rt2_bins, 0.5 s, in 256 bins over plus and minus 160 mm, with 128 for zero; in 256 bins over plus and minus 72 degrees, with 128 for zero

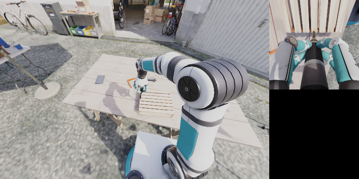R 492 258 984, -1 -2 -100, -68 73 -1, 29, tips 0 -22 145, 21 -7 145, 13 18 145, -13 18 144, -21 -7 145. Base. Head 13 51. Camera 16 205 1577, 61 14 -78, 22 -97 0

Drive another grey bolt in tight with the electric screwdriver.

0 123 128 128 128 128 128 233 128 128 128 128 128 128 128 129 129 128 128 128 128 128 128 128 128 128 128 128
